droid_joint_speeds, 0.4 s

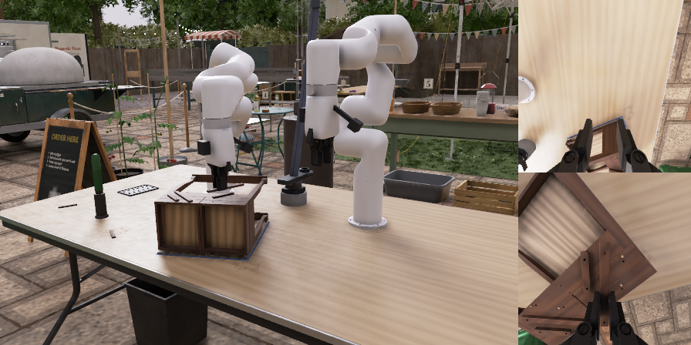R joints 76 39 -50 77 30 77 -136, 512 91 214, 0 0 -100, 31 95 0, 10. L joints 1 -21 -6 126 -2 75 -94, 430 365 301, 0 0 -100, 100 0 0, 32. Camera 1466 958 544, -77 -59 -23, -60 80 -3

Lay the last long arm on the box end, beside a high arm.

[0.05, 0.05, -0.05, 0.08, 0.06, -0.08, -0.06, 1.00, 0.00, -0.01, 0.00, 0.01, 0.00, 0.00, 0.00, 0.64]
